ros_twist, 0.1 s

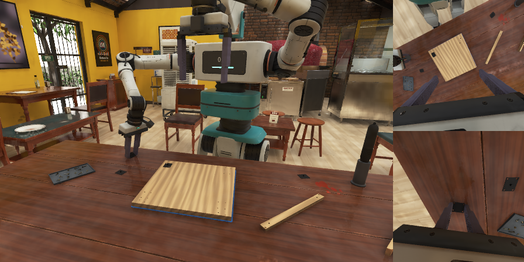R 387 -347 17, -3 -26 -96, 99 -10 0, 36. L 468 75 392, 1 0 -100, 0 100 0, 128. Base. Camera 1046 389 440, -82 -47 -31, -50 87 1

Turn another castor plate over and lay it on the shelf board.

right_twist: {linear: {x: 0.000, y: 0.000, z: 0.000}, angular: {x: 0.00, y: 0.00, z: 0.00}}
right_gripper: {position: 0.000}
left_twist: {linear: {x: 0.000, y: 0.000, z: 0.000}, angular: {x: 0.00, y: 0.00, z: 0.00}}
left_gripper: {position: 0.128}
cmd_vel: {linear: {x: 0.000, y: 0.000}, angular: {z: 0.00}}
